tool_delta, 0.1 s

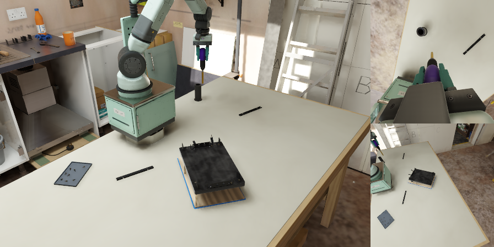R 73 553 1645, -1 100 -1, 99 0 -12, 34. Camera 838, -2 50 87, 100 3 0

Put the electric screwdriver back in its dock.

R549482507500500499490
